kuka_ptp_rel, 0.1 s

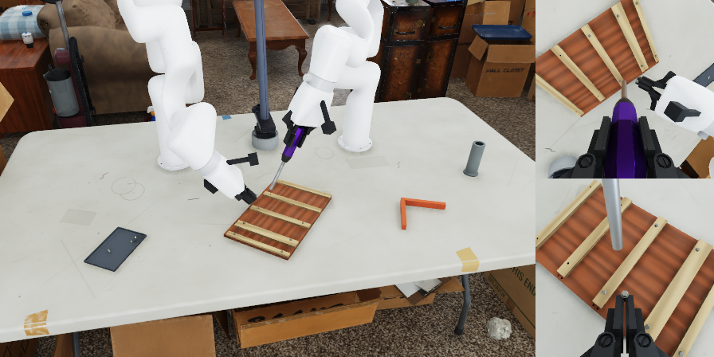R joints -1 4 15 142 63 43 -125, 434 -130 92, -1 64 -77, 100 -3 -4, 2. L joints 17 -6 17 122 24 53 42, 432 4 265, 2 -37 -93, 35 -87 36, 27. Camera 1471 -265 861, -81 15 -56, 18 98 0

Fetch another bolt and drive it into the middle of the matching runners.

R: PTP_REL {A1 0.43, A2 1.12, A3 0.43, A4 -0.39, A5 1.36, A6 -0.67, A7 -1.34}
R: GRIP(0.0)
L: PTP_REL {A1 0.04, A2 0.10, A3 0.04, A4 0.11, A5 0.02, A6 -0.22, A7 0.00}
L: GRIP(1.5)
